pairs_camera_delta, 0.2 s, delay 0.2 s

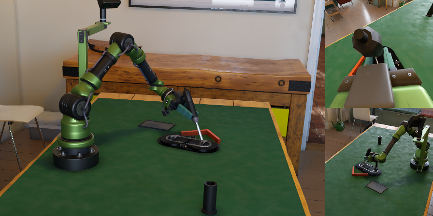R 123 28 1892, 68 57 -46, -64 16 -75, 28. Camera 1449, 3 -96 -29

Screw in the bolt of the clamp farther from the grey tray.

position x=+0 y=-1 z=+0 rotation rx=+0.0 ry=+0.0 rz=+0.0 grip=-28
